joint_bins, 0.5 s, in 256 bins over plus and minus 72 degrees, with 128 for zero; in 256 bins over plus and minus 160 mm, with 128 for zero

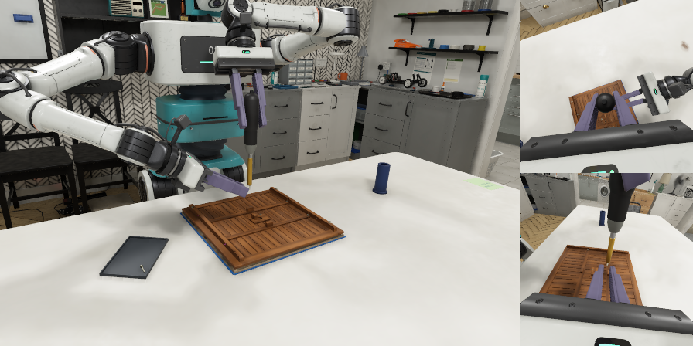R joints 64 58 -86 104 -48 40 -75, 429 -69 128, 3 87 -50, 100 -4 -1, 14. L joints 106 10 -85 108 -102 91 -91, 441 -47 289, 48 -8 -87, -18 -98 0, 34. Torso joints 348. Base. Camera 1107 -431 457, -80 49 -35, 51 86 3

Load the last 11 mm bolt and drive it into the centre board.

131 146 136 127 139 147 120 28 121 137 123 140 120 121 125 1 133 128 128 128
